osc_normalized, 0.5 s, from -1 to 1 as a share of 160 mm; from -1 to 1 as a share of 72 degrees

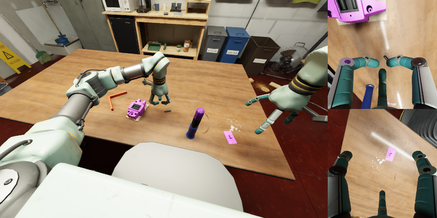R 433 -326 191, -1 0 -100, 0 100 0, 142, tips 0 -82 147, 71 41 147, -71 41 147. L 515 130 86, 0 0 -100, 96 26 0, 18, tips 0 19 131, 14 -8 130, -14 -8 130. Base. Camera 101 15 557, 61 14 -78, 22 -98 0

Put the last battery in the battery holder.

[-0.001, -0.002, 0.000, 0.000, 0.000, 0.000, -1.00, 0.000, 0.000, 0.000, 0.000, 0.000, 0.000, 0.000, 0.000, 0.000, 0.030, -0.225, -0.193, -0.005, 0.003, 0.087, 0.65, 0.000, 0.000, 0.000, 0.000, 0.000, 0.000, 0.000, 0.000, 0.000, 0.000, 0.000, 0.000]
